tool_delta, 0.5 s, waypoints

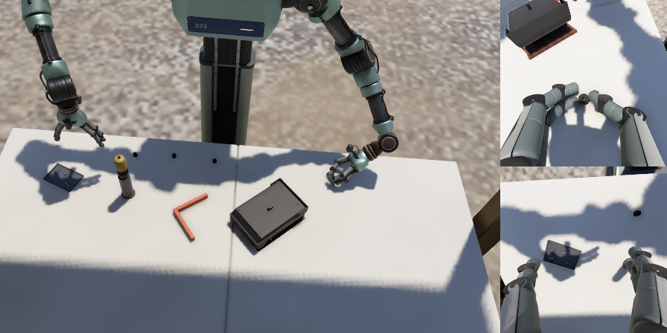R -482 1246 988, 0 100 0, 100 0 -4, 126, tips 0 -75 146, 12 74 147, -12 74 147. L 403 1384 977, -75 61 -25, -9 27 96, 14, tips 0 16 144, 12 -15 146, -12 -15 146. Base. Camera 2164, 6 81 59, 100 -7 0

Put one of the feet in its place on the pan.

R500500500 L499502500504498510495t500497500i500503500m500502500 B500499500
